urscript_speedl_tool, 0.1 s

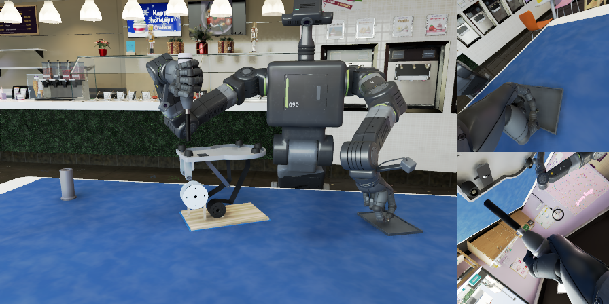R -115 12 842, -15 8 -98, 98 12 -14, 0, tips 36 63 103, 20 35 71, 5 34 71, -9 30 66, -21 28 66. L 403 367 890, 12 99 -8, -61 1 -79, 0, tips 18 -39 106, 22 -51 108, 7 -44 68, -10 -42 60, -21 -40 55. Base. Camera 381, 0 20 98, 100 1 0

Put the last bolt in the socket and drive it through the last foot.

speedl(in_tool([0.000, 0.000, 0.000, 0.00, 0.00, 0.00]), a=5) # right
rq_move(255) # right
set_thumb([0.000, 0.000, 0.000]) # right
set_index([0.000, 0.000, 0.000]) # right
set_middle([0.000, 0.000, 0.000]) # right
set_ring([0.000, 0.000, 0.000]) # right
set_little([0.000, 0.000, 0.000]) # right
speedl(in_tool([0.000, 0.000, 0.000, 0.00, 0.00, 0.00]), a=5) # left
rq_move(254) # left
set_thumb([0.001, -0.010, -0.009]) # left
set_index([0.000, 0.000, 0.000]) # left
set_middle([0.000, 0.000, 0.000]) # left
set_ring([0.000, 0.000, 0.000]) # left
set_little([0.000, 0.000, 0.000]) # left
set_base([0.000, 0.000, 0.00])
